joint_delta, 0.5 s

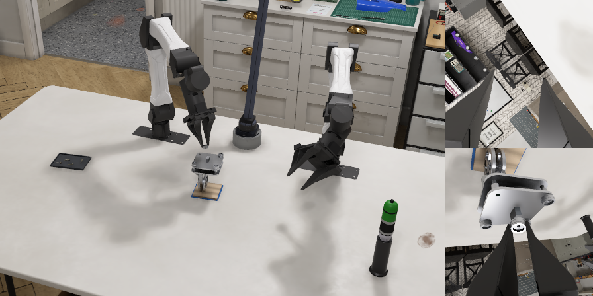R joints 45 -8 110 42 87 7, 294 -47 156, 39 46 -80, -65 75 12, 16. L joints -11 -20 133 7 63 34, 420 268 180, 85 -30 -43, -8 73 -67, 53. Camera 1810 527 1150, -80 -27 -53, -33 94 2

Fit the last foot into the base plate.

R507617363688534433497 L420528519417635328508
